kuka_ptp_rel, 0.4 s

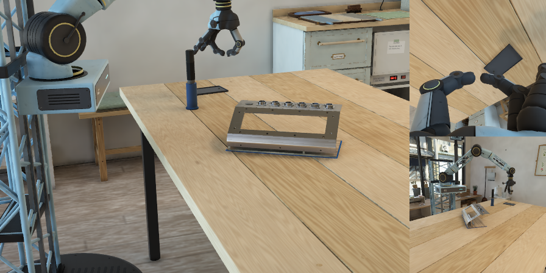R joints -35 48 26 78 -23 55 -82, 578 628 165, 3 6 -100, -84 55 1, 9, tips 0 -17 158, 30 124 157, 0 15 160, -30 124 157. Torso joints 464. Camera 409 -1680 579, 3 95 -31, 100 -4 -3

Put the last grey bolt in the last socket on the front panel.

PTP_REL {A1 -5.43, A2 6.65, A3 1.87, A4 -10.38, A5 -3.89, A6 2.50, A7 -7.86}
